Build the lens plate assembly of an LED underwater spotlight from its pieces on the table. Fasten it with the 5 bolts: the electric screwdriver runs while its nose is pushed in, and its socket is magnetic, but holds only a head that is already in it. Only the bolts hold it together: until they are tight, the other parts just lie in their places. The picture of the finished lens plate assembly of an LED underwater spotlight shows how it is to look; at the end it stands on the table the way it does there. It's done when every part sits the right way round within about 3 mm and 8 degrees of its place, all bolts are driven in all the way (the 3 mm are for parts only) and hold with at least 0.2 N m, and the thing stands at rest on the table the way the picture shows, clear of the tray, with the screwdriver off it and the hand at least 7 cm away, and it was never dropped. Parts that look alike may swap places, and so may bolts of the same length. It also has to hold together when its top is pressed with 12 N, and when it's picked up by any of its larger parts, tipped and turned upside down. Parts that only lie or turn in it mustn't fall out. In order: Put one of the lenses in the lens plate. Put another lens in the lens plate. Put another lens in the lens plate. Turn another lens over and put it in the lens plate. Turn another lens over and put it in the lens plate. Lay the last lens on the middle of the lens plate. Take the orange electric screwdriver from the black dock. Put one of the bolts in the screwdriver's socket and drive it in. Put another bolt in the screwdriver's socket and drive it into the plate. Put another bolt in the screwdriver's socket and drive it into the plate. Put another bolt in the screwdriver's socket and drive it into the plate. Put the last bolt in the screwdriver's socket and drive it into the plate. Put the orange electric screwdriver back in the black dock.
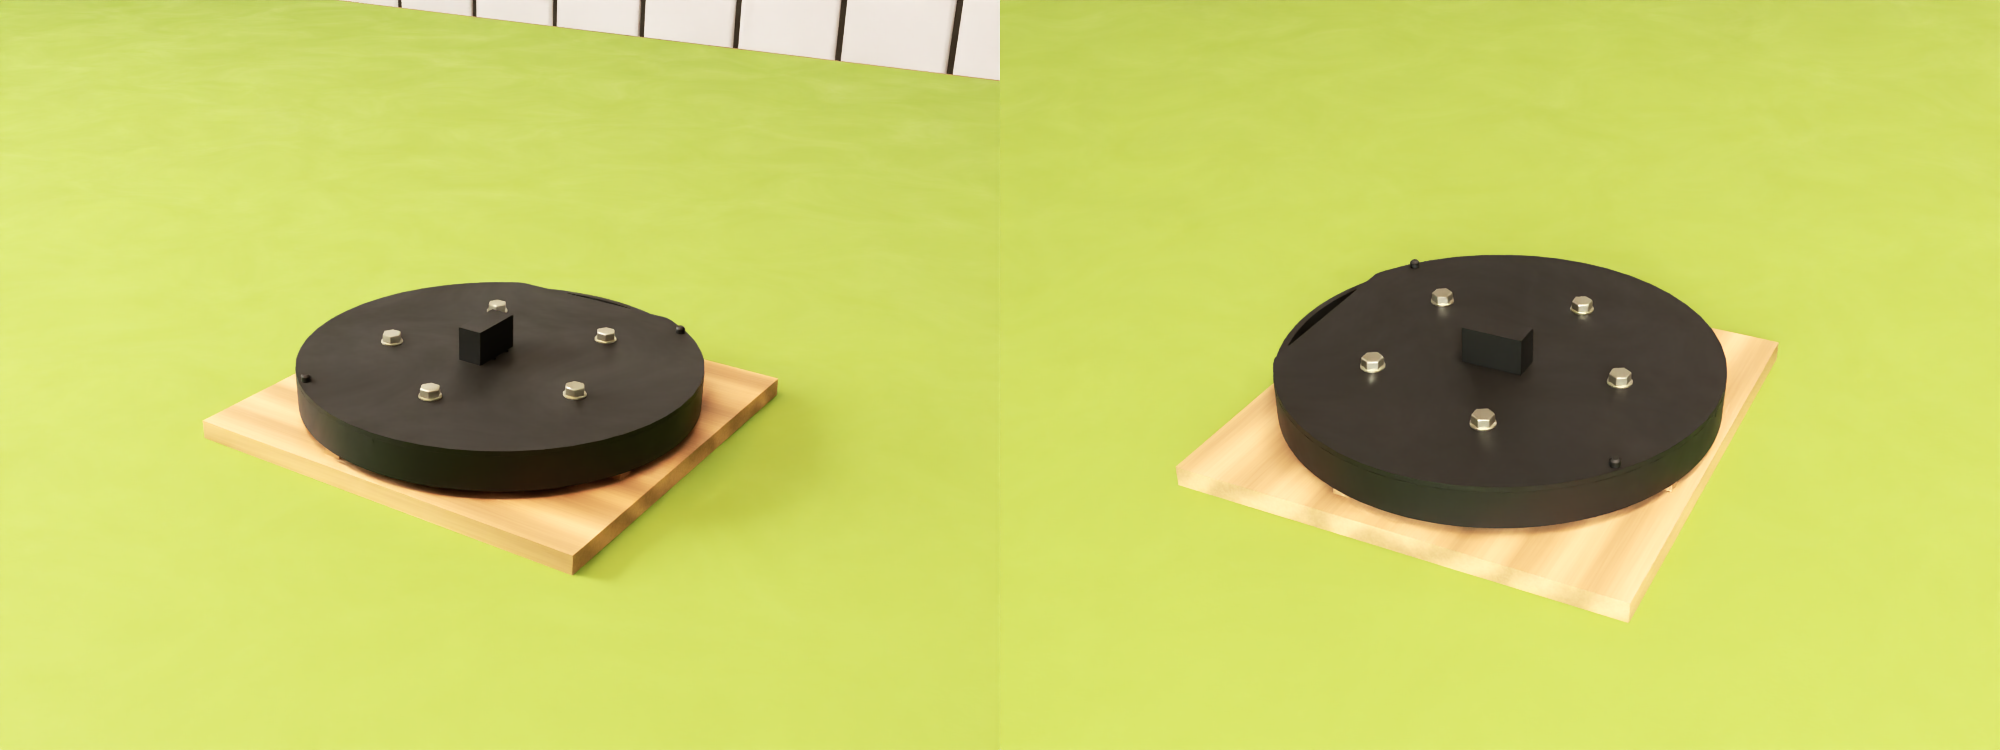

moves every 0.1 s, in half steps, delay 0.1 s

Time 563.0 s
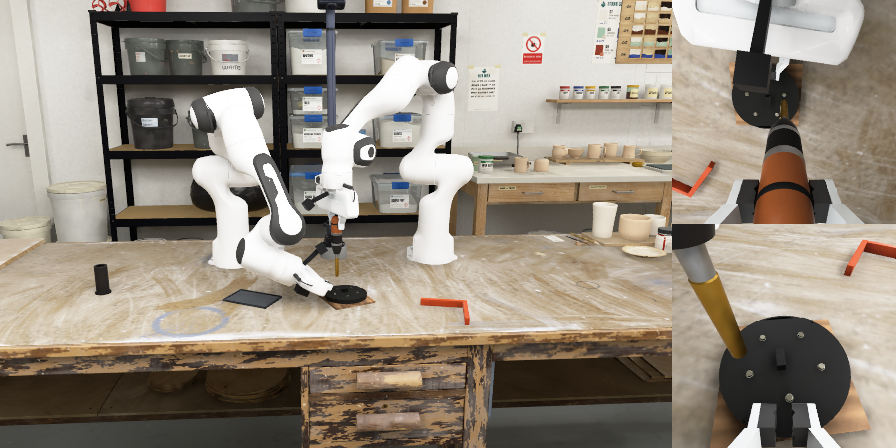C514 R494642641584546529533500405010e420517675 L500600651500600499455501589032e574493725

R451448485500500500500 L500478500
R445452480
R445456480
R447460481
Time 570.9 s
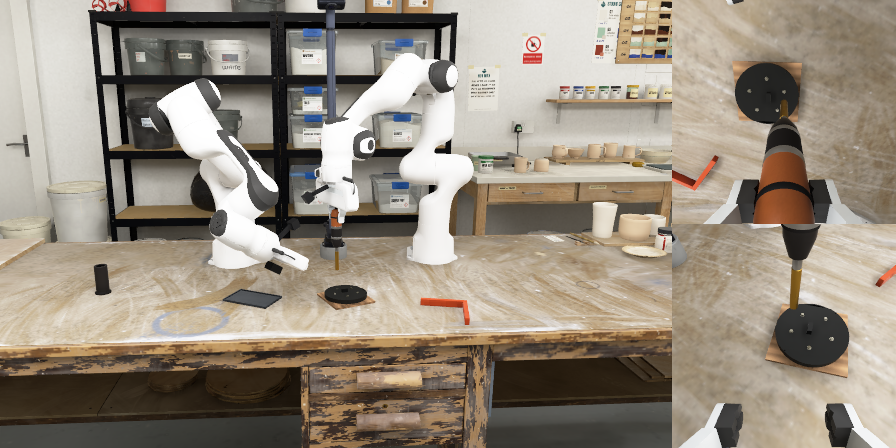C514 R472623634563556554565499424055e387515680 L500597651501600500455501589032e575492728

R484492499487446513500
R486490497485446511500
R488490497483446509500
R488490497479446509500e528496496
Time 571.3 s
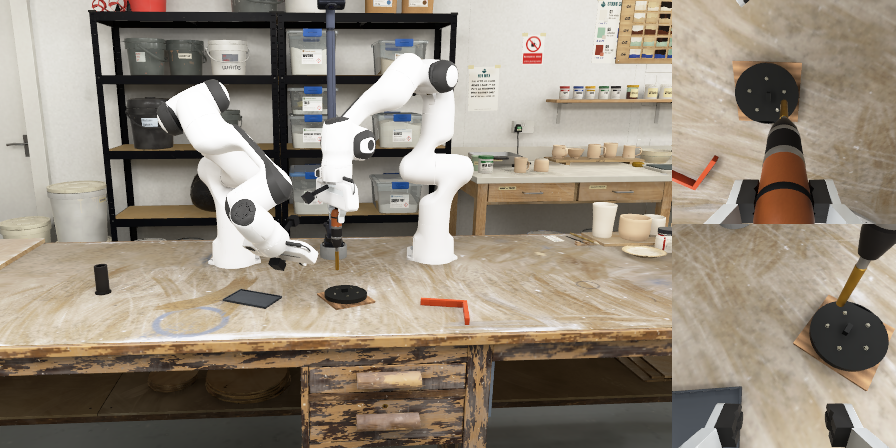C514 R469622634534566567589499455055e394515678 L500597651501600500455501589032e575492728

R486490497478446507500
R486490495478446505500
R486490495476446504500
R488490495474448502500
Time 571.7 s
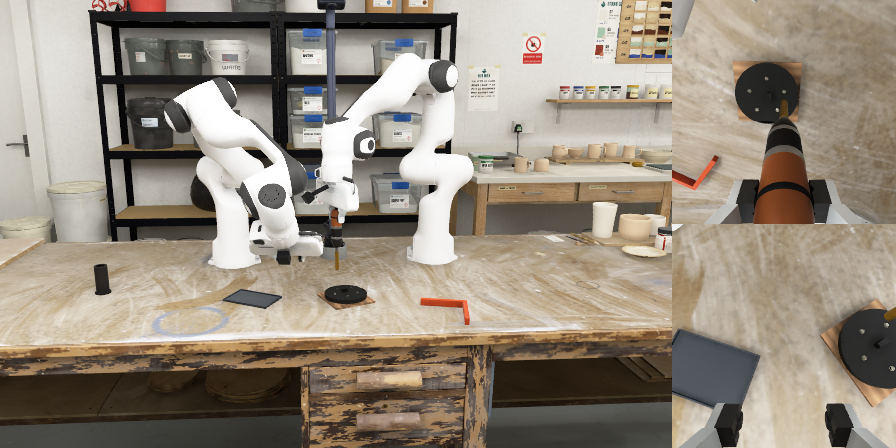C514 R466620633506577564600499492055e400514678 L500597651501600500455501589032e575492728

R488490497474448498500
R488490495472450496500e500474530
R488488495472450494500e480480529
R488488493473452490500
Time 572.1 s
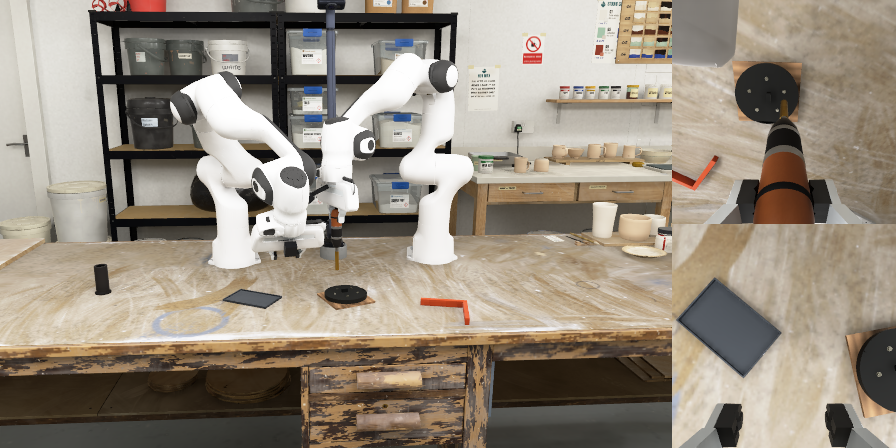C514 R464618632486588546596500529055e403508683 L500597651501600500455501589032e575492728

R490490493471452486500e491468546
R490492493471454484500
R488492493473454480500
R490490493473456478500
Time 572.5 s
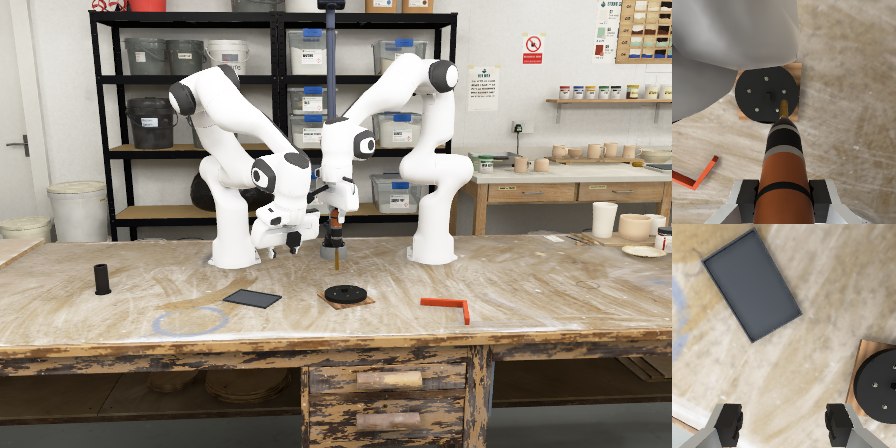C514 R462616631484596521580500560055e400503692 L500597651501600500455501589032e575492728

R490490493474458474500e488474557
R490490495476458470500
R488490493478458469500
R490488493480460465500
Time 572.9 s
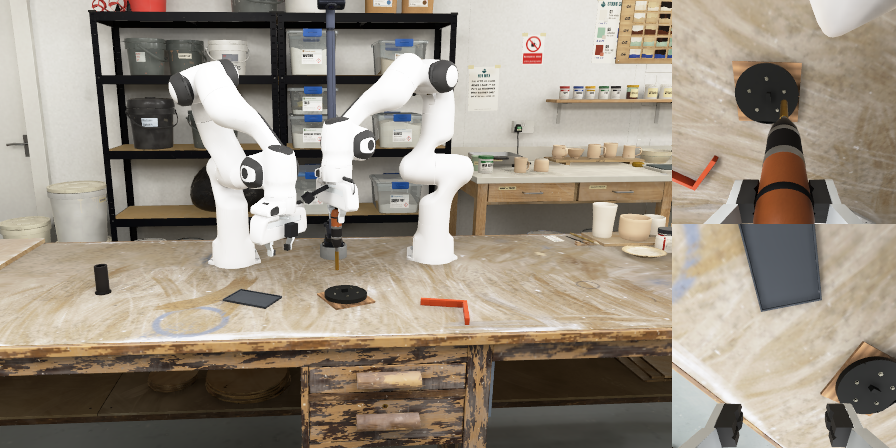C514 R459614630499600501556500583055e398497703 L500597651501600500455501589032e575492728

R490488495482462463500
R492486495485464459500
R494486496487464457500
R492488493489466455500
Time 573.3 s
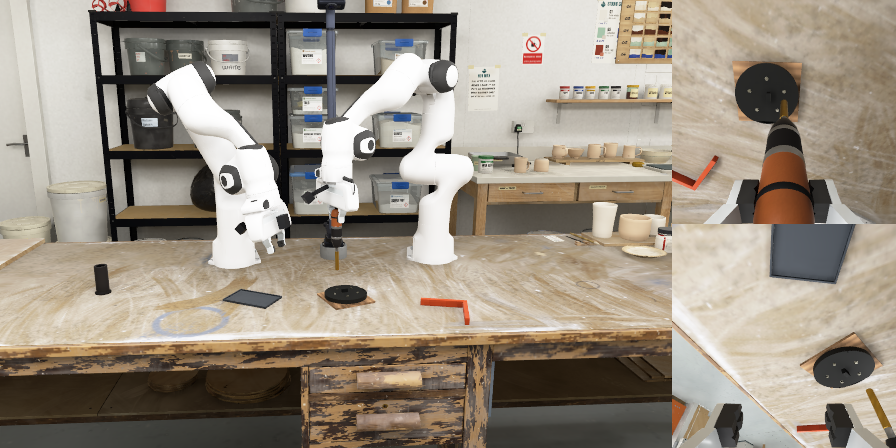C514 R458611629527596491530500595055e379501705 L500597651501600500455501589032e575492728

R494490494491466455500
R494488496495468454500
R494486498497468452500
R492484499501470450500
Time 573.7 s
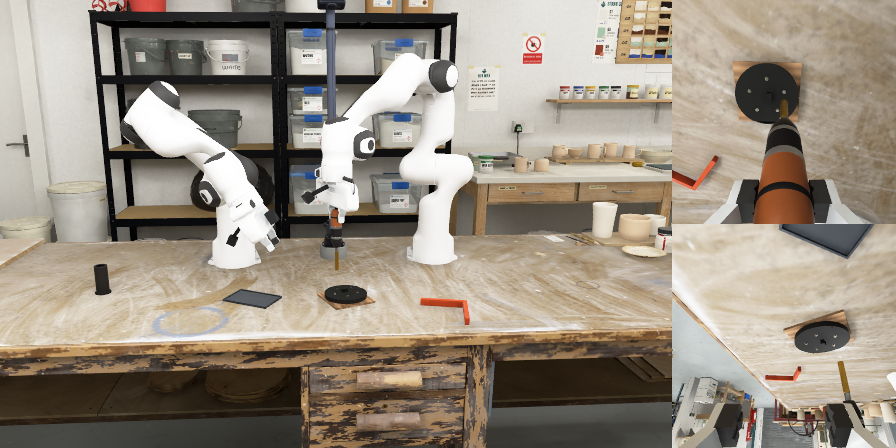C514 R456608628557582496505501600055e353521704 L500597651501600500455501589032e575492728

R490484499503472450500
R490482499505472450500
R490484499507474450500
R492484499511476451500e480618503 L496496496
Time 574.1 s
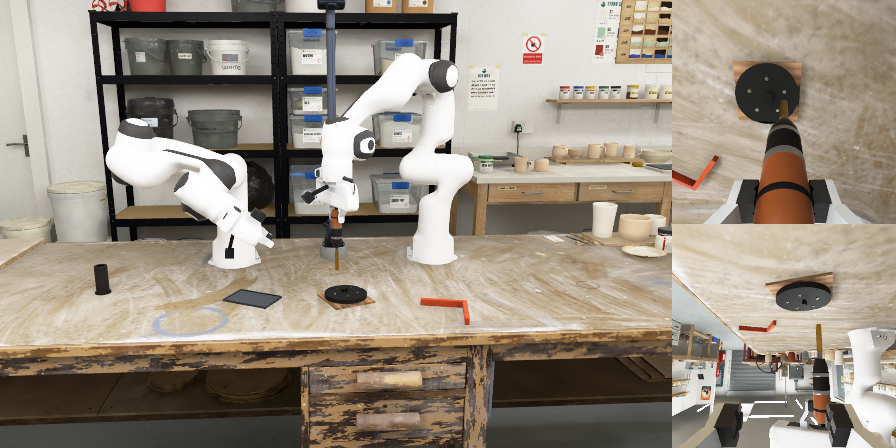C514 R454605628581557513484501599055e335552706 L500597651501600500455501589032e575492728

R496486500513478451500e494582494 L491494491500502498500
R506486502513482459500e503544484 L481490481500506500500
R516490505510488471500e507518480 L472486468500510500500
R531494512507492484500e510494477 L463482456502512500500
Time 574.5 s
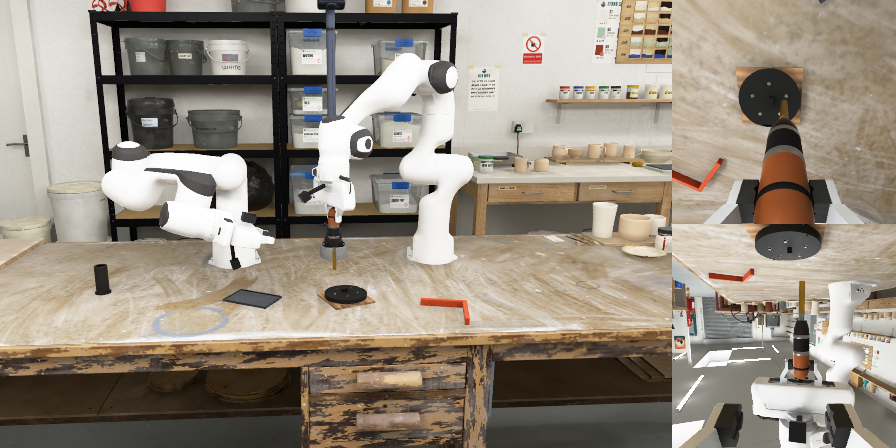C514 R454602628592527529470500595055e333570706 L497595649501600499458501591032e574493726

R545498517503496492500e512478473 L453480449500514500500
R545498517e512472475 L447482452500512502500
R533500512e509478481 L442488462498510502500
R518500507 L442494472
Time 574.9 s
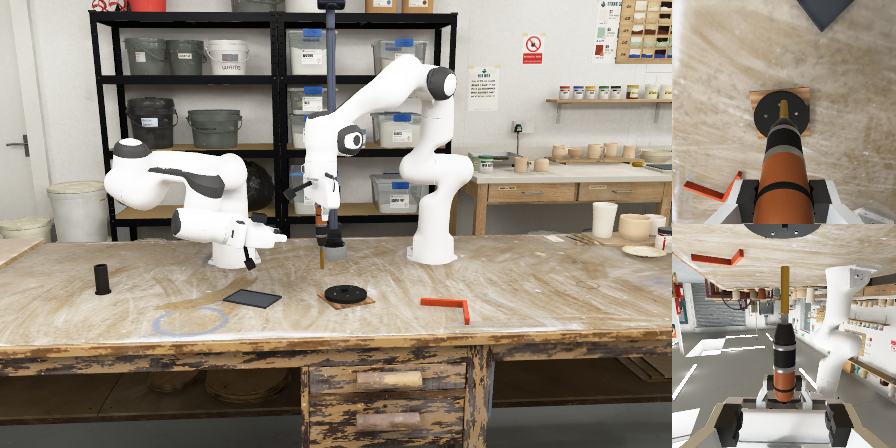C514 R462602631592521532467500594055e336567700 L487592639501600500466500594032e571497715

R508500503 L443498478
L457500485
L472500492
L486498497
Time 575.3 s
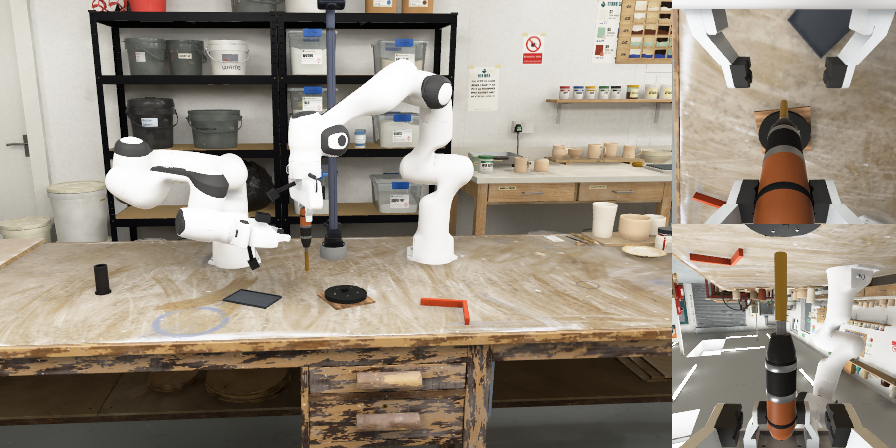C514 R464602631592521532467500595055e336566699 L477592635501600499467501595032e566502707

R500500500
hold
hold
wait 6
R508500503
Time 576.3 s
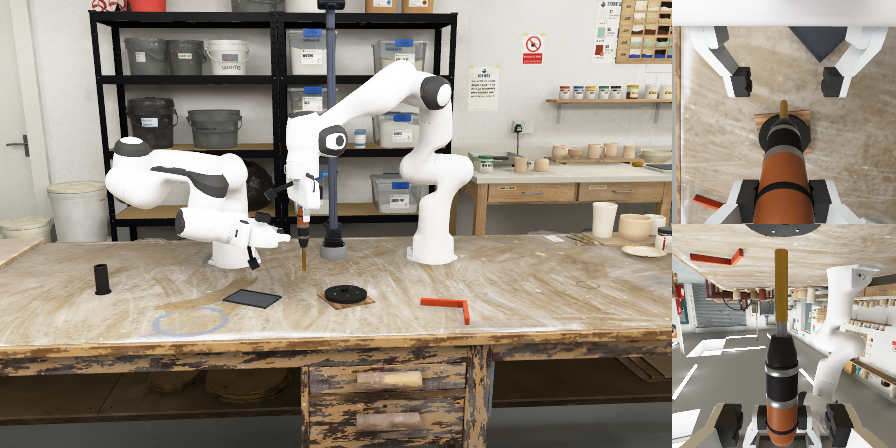C514 R464602631592521532468500595055e336566699 L476591635500600499467501595032e566503706

R518500505
R529498510
R535496510
R535496510
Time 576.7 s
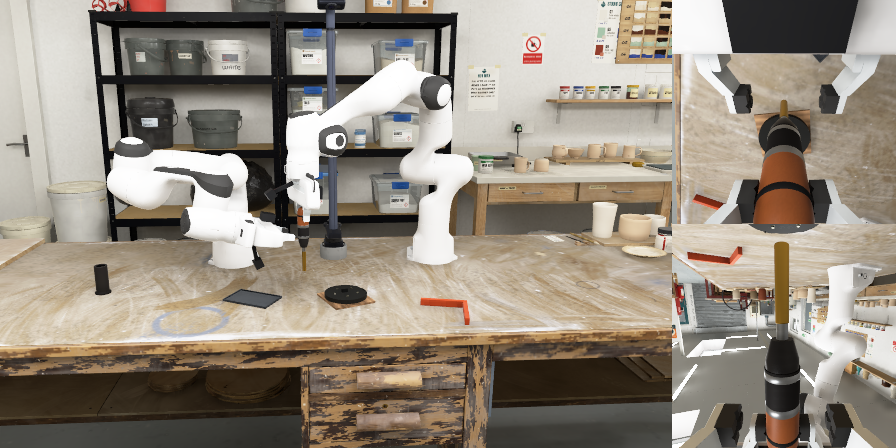C514 R468601633592521532467500595055e337566697 L476591635501600499467501595032e566503706

R530498508
R525498510
R525498512
R521498509
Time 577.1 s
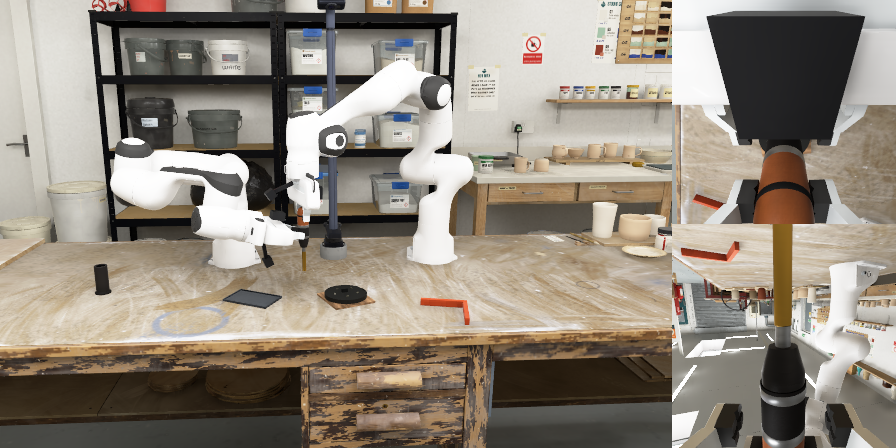C514 R474601635592522532467500595055e339566694 L476591635501600499467501595032e566503706

R516500505
R510500501
R508500503
R506500502
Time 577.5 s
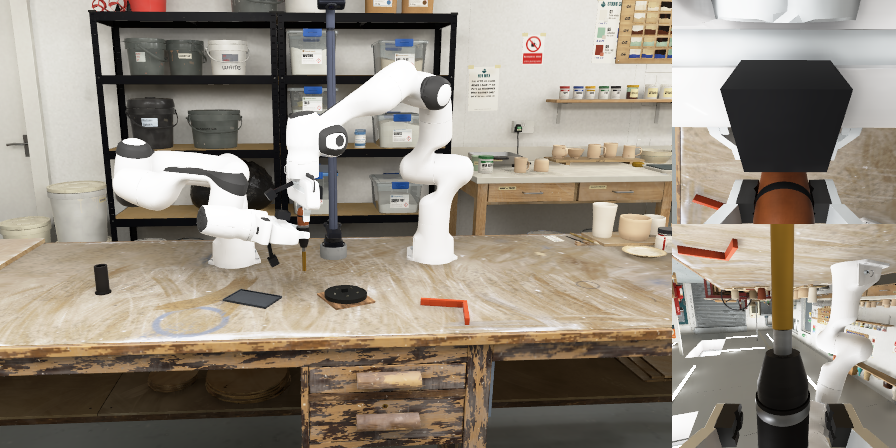C514 R477601636592522532467500595055e340566692 L476591635501600499467501595032e566503706

hold
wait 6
R500500500500500500460
R500500500500500500460
R500500500500500500460
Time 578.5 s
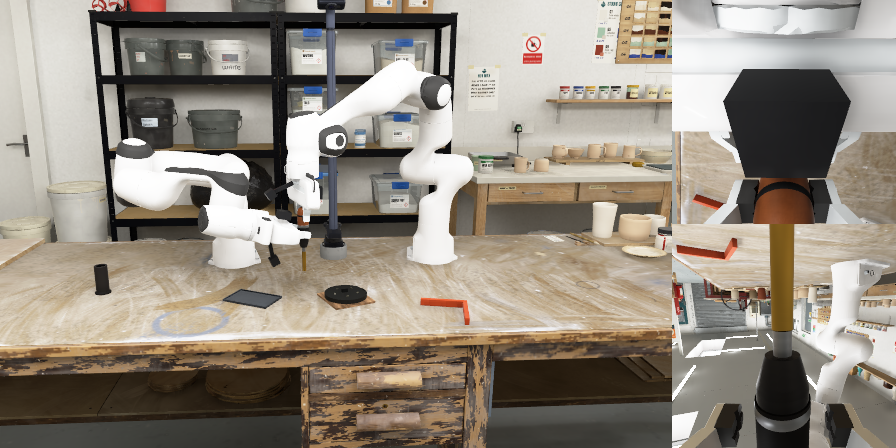C514 R478601636592521532467500595055e341566691 L476591635500600499467501595032e566503706

R500500500500500500460
R500500500500500500490
R500500500500500500490
R500500500500500500490
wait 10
L500500500500500500523
hold
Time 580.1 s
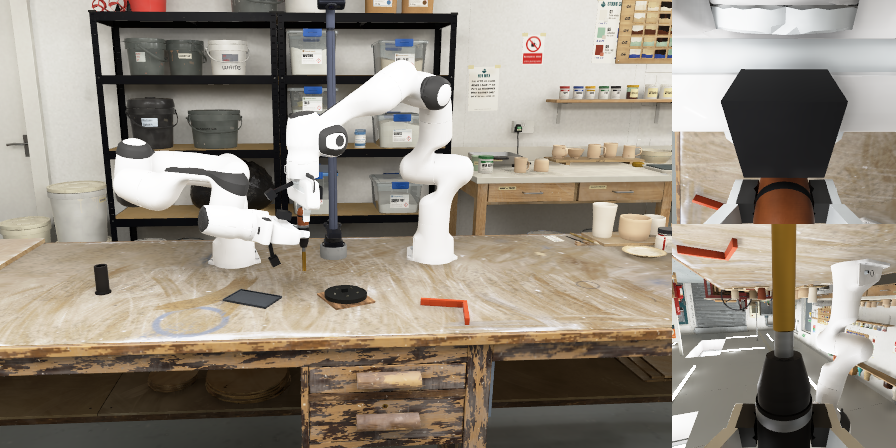C514 R478601636592521532467500595032e341566691 L476591635500600499467501595032e566503706

hold
hold
hold
R500498500
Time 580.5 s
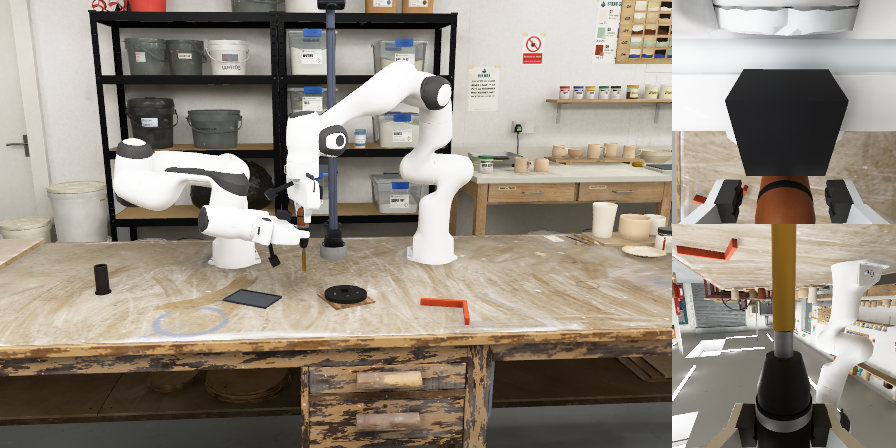C514 R478601636592521532468500595032e341566691 L476591635500600499467501595055e566503706

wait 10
L500496500
L502486500
L502470500
L500448500
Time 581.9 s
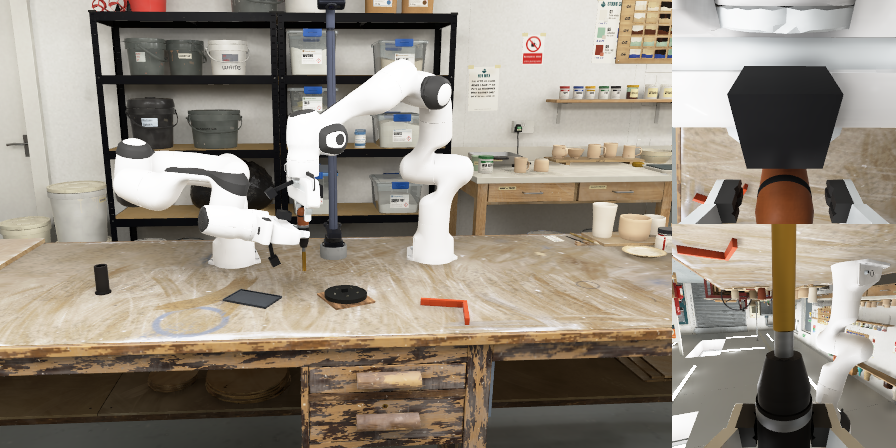C514 R478601636592521532468500595032e341566691 L476590635501600499468501595055e566502706

L500434500
L504430500
L516442505
L533460510
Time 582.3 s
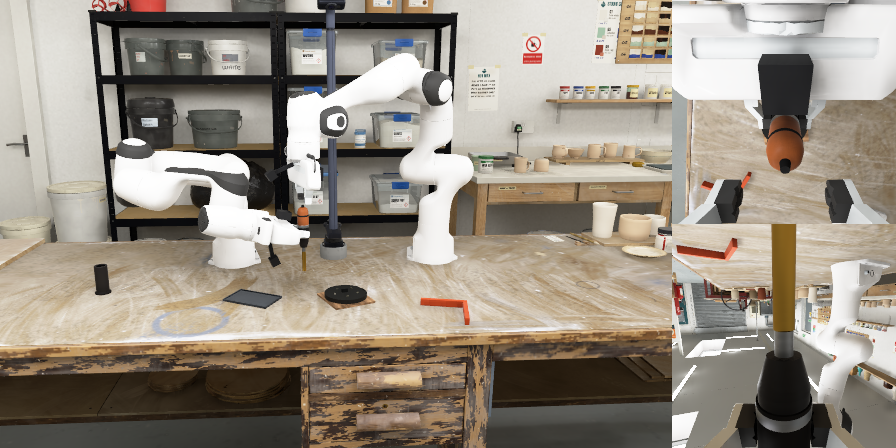C514 R478601636592521532468500595032e341566691 L477577635500600499467501595055e567500710

R496500500 L557476518
R488500499 L581486525
R472498500 L588486532
R450496501502502500500 L582490531
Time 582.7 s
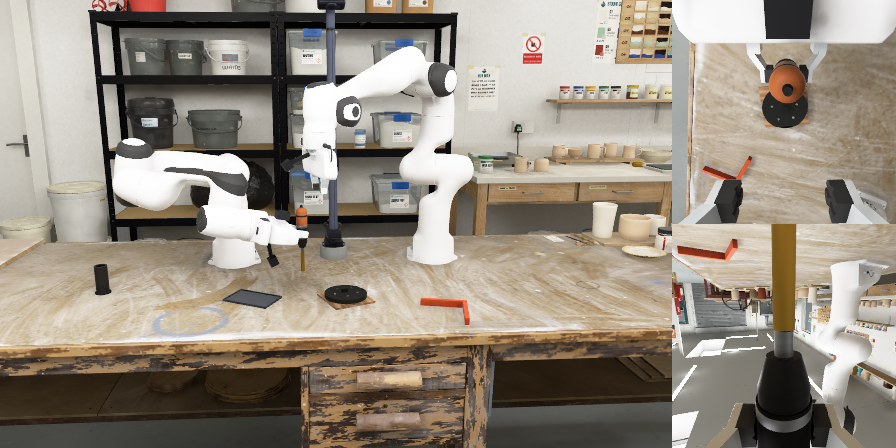C514 R476601636592521532468500595032e340566692 L490572639500600499468501595055e572495720

R428496499502504500500 L565492524
R412496498500504500500 L543494517
R402498500500504500500 L523498510
R396502501500506500500
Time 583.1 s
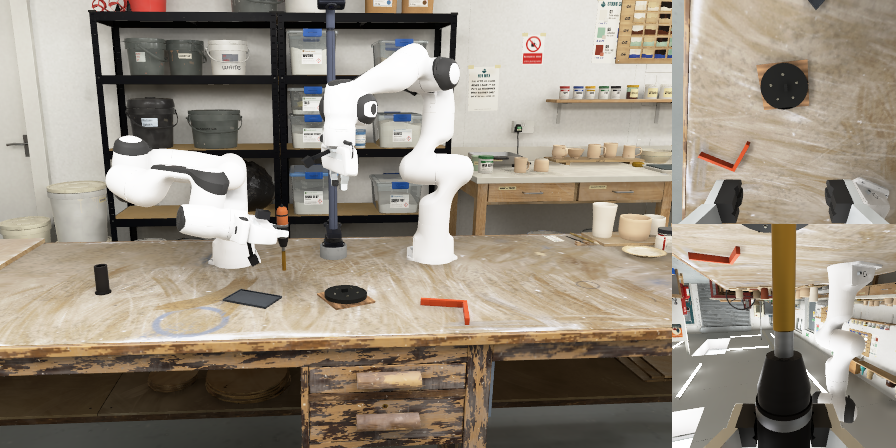C514 R461600636593521529471500596032e334565703 L502570644500600499467501595055e577491734

R393504505500508500500 L502500500
R393504507500510500500
R395500509500510500500
R397498511502512500500e494482588
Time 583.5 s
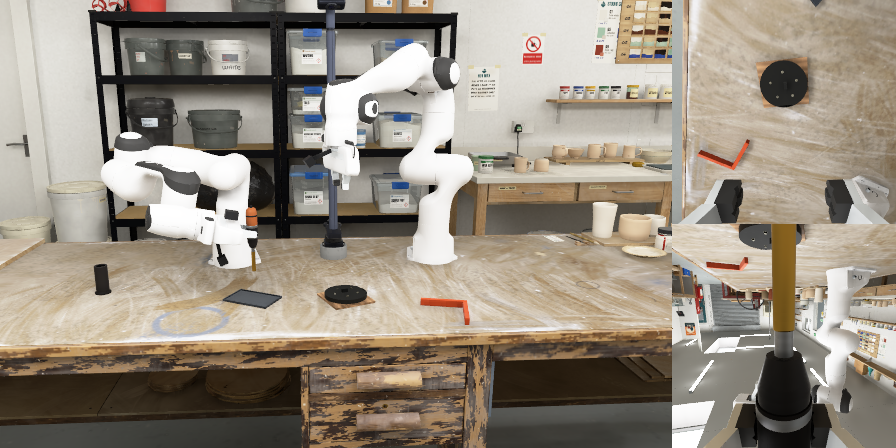C514 R439601637595521522477500597032e329564722 L502570644500600499467501595055e577491735

R399496511502514500500
R397494511500516500500
R397494509500516500500
R395494509500518500500
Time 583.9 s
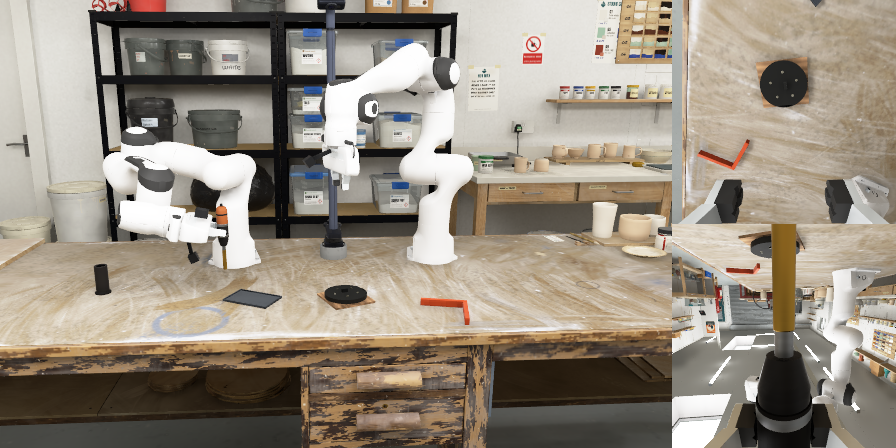C514 R418600639597521512488500599032e329561740 L502570644500600499468501595055e577491735

R395496511500518500500
R395498513500520500500
R397502513500522500500
R397502513500524500500
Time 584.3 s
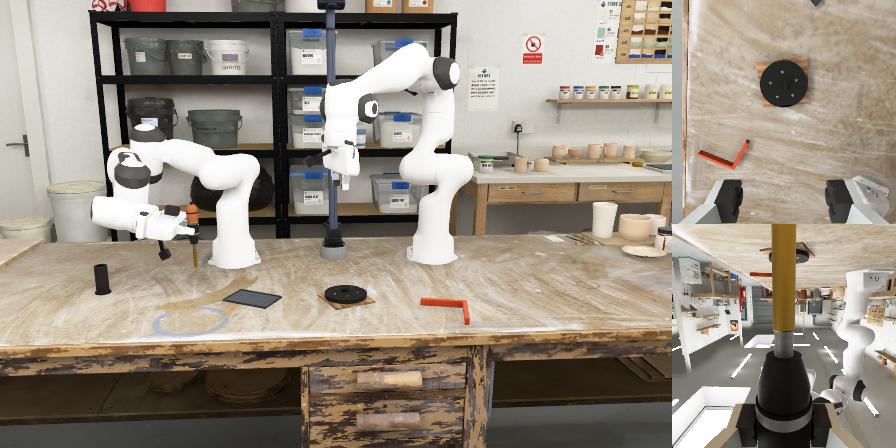C514 R396600642598521498502500600032e332559756 L502570644500600499467501595055e577491735

R397500515500526498500
R397498517500526500500
R396498521500528500500
R400496524500530500500
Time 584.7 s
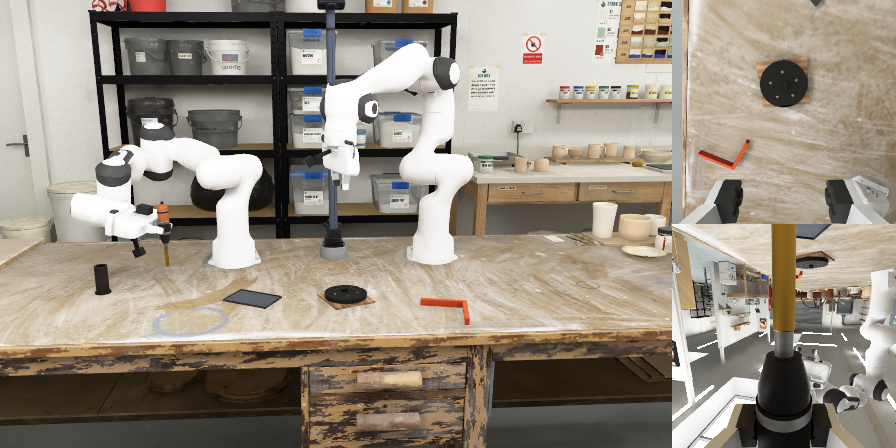C514 R375600645596521480521500598032e337559770 L502570644500600499467501595055e577491735

R402496528500532500500
R404496528500532500500
R404496528500532500500
R402496526500534500500
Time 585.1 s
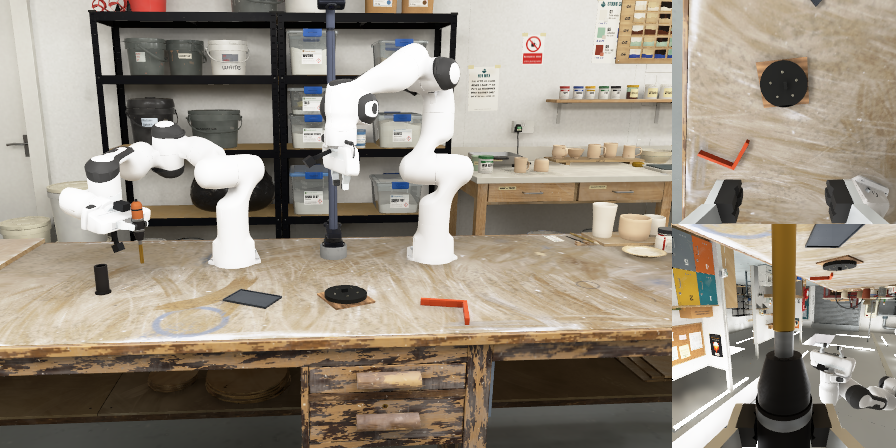C514 R355599651588521458543500590032e344558782 L502570644500600499467501595055e577491735

R402496526500536500500
R402500528500538500500
R406502528500536500500
R414502527500534500500
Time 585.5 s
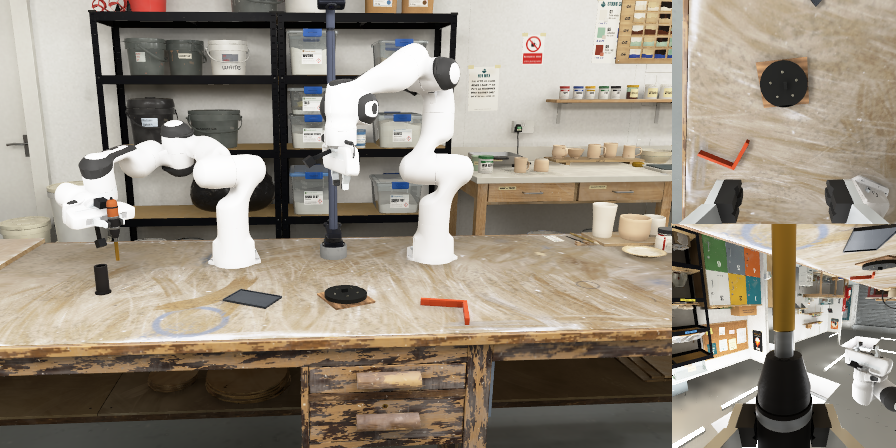C514 R334599657575521437565500576032e351558790 L502570644500600499467501595055e577491735

R432502522500528500500
R455504517500520500500
R475510508500510500500
R490516503
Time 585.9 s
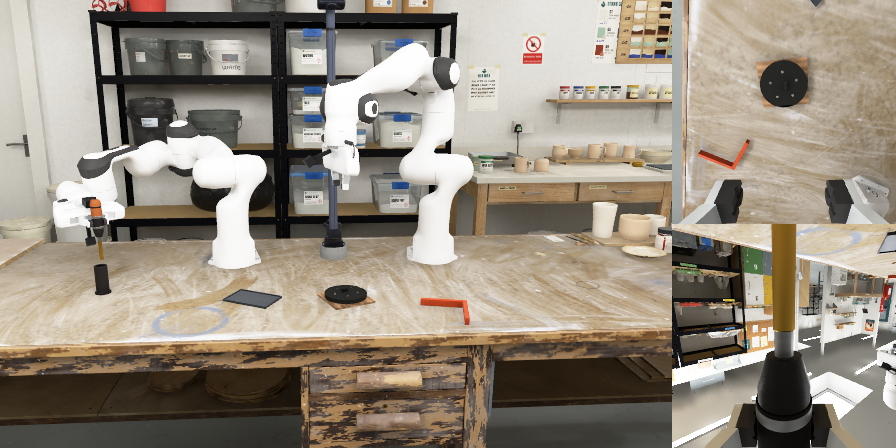C514 R322600661563521425577500564032e355558795 L502570644501600499467501595055e577491735

R498516500
hold
hold
hold
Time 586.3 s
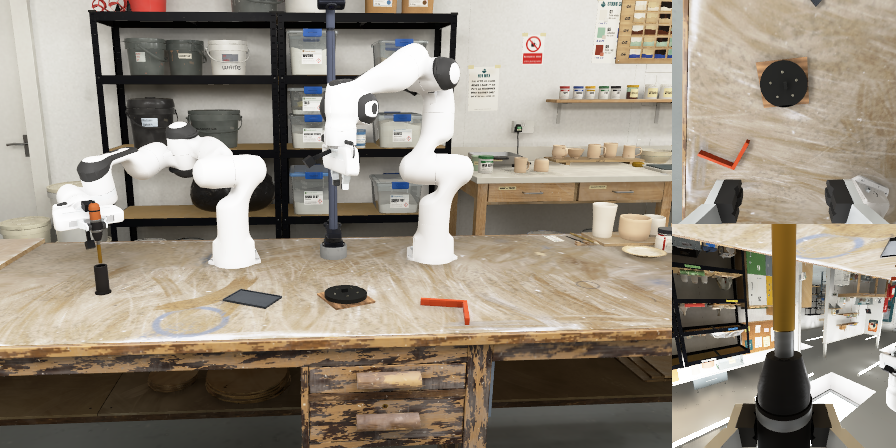C514 R321603661562521424577499563032e355560795 L502570644501600499468501595055e577491735

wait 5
R500500498
R500506498
R500516498
R500534498
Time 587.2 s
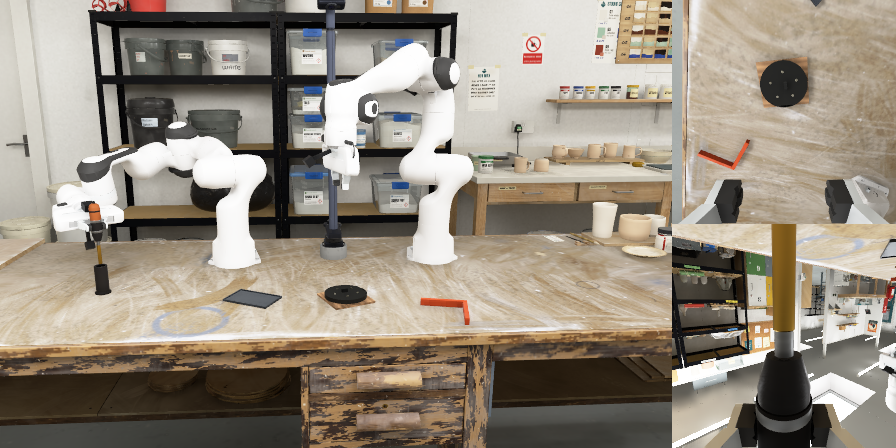C514 R321604661562521425577500564032e355560794 L502570644501600499468501595055e577491735

R498548498
R498556498
R498556500
R500546500
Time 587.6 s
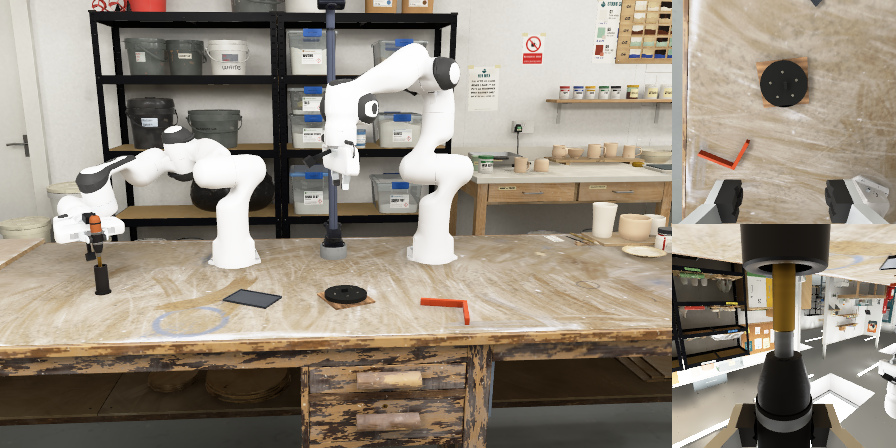C514 R321614661562521425577500564032e353563793 L502570644501600499468501595055e577491735

R500532500
R500522500502502500500
R498516502
R500508502
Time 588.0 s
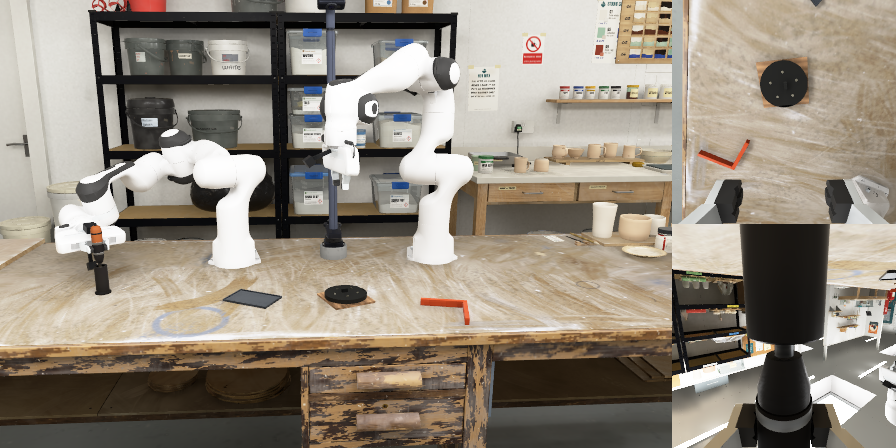C514 R321621661562521424578499563032e351566792 L502570644501600499467501595055e577491735

hold
hold
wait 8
R500502500
R500504500
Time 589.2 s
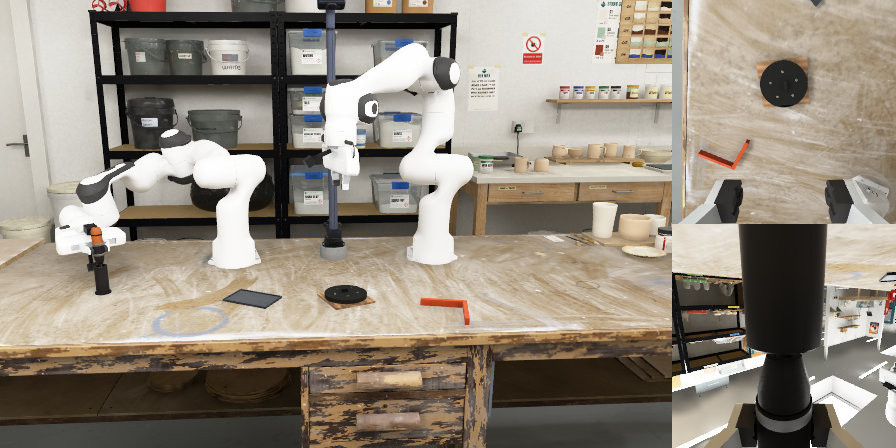C514 R321621661562521424578499563032e351566792 L502570644501600499467501595055e577491735

R500504500
R502504500
R502504498
R502504498
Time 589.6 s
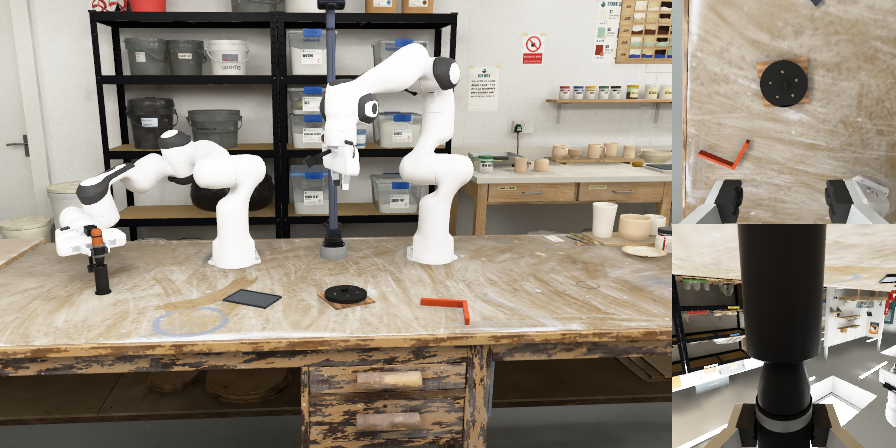C514 R321622661562521424578499563032e351566792 L502570644501600499467501595055e577491735

R500502500
R500502500
R500504500
R500504500
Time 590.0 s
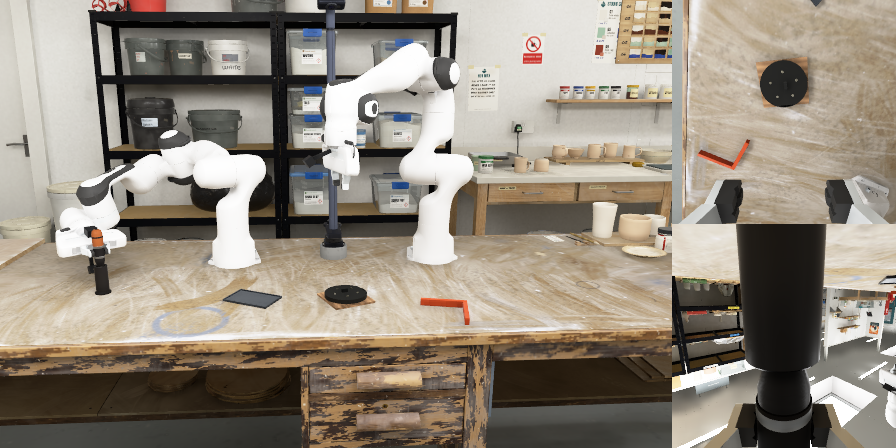C514 R321623661562521424578499563032e351567792 L502570644501600499467501595055e577491735

R498504500
R500504500e496494496
R500504500e494486494
R500504500e495482492
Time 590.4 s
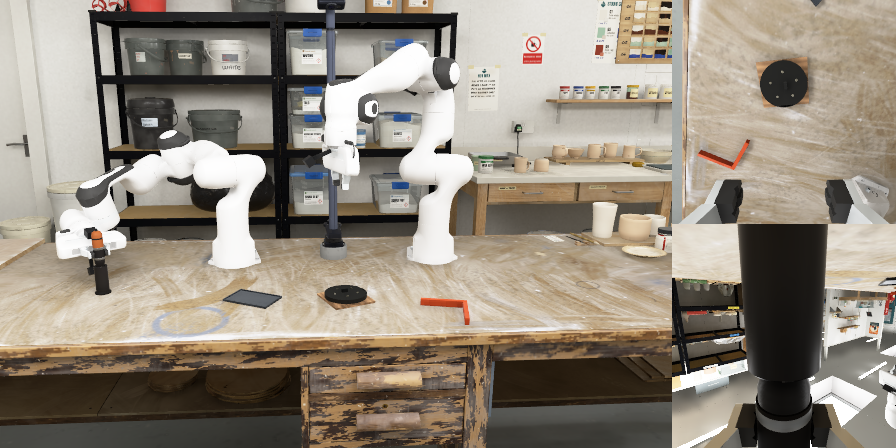C514 R321624661562521424578499563032e350567791 L502570644501600499468501595055e577491735

R500504500
hold
R500502502
R500504502
R500506502
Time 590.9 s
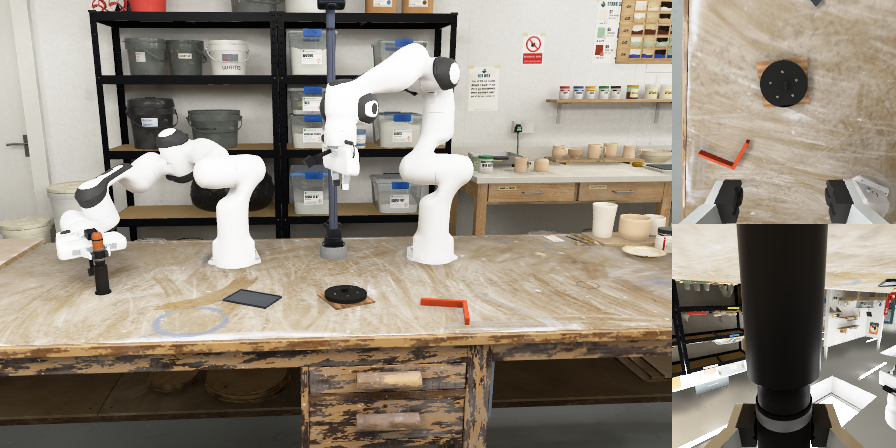C514 R321625661562521424578499563032e350565790 L502570644501600499468501595055e577491735

R500498502
hold
hold
hold
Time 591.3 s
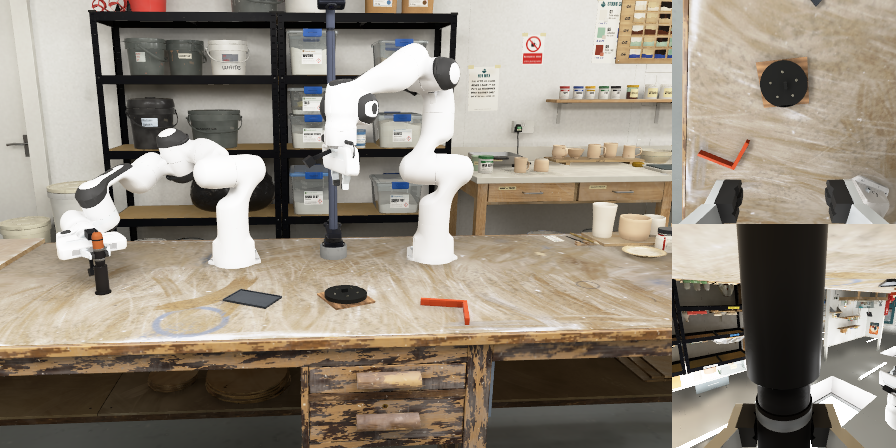C514 R321625661562521424578499563032e350565790 L502570644501600499468501595055e577491735

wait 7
R500500502500500500523
hold
hold
hold
hold
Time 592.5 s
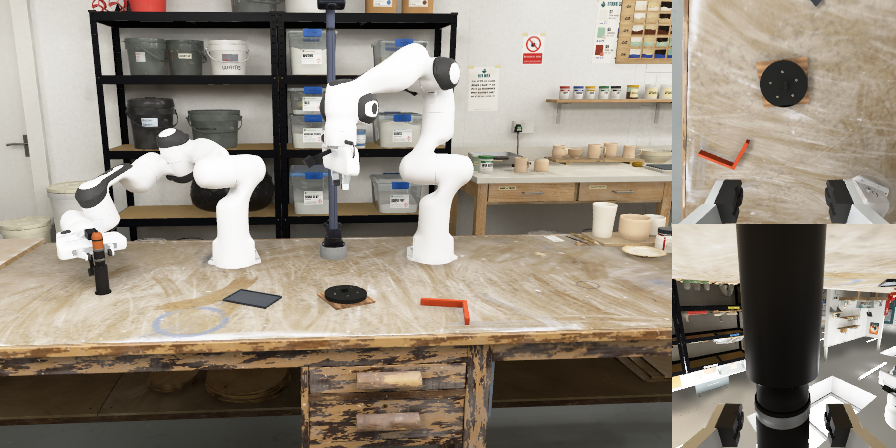C514 R321625661562521424578499563055e350565790 L502570644501600499468501595055e577491735

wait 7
R498500502
R496500506
R489500513
R478500525
R468500536
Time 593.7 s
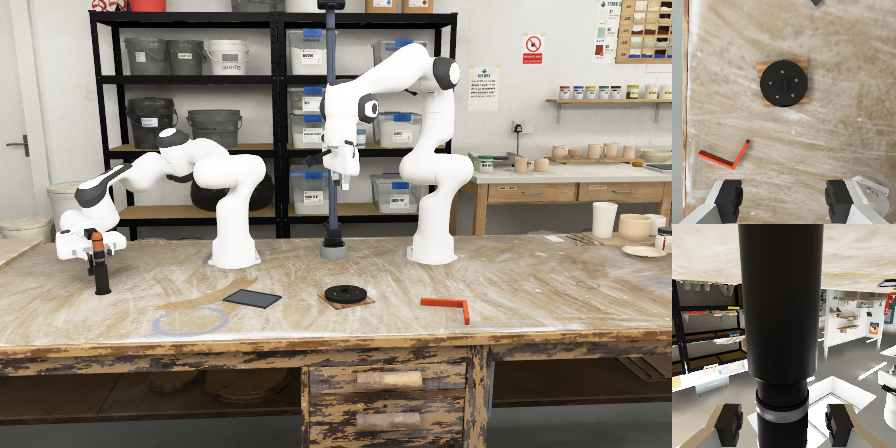C514 R320625662562521424578499563055e350565791 L502570644501600499468501595055e577491735

R461498544
R461492548
R461476546
R465462540
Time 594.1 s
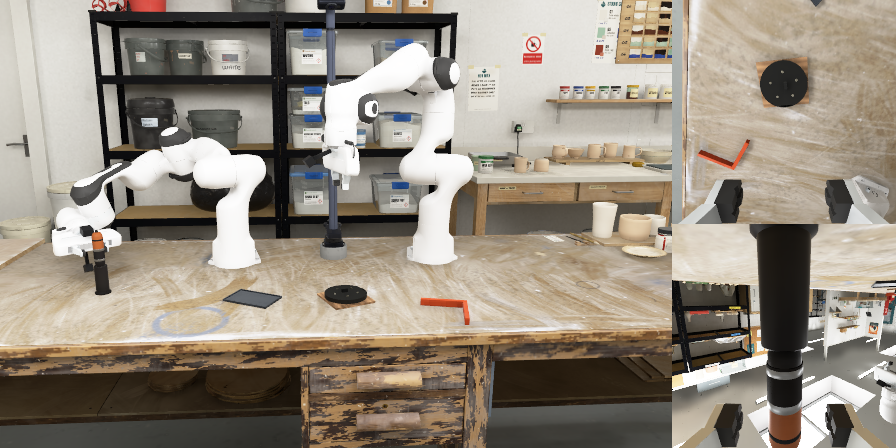C514 R313624671562521424578499563055e352564792 L502570644500600499467501595055e577491735

R474454530
R482454523
R491464513
R498478506
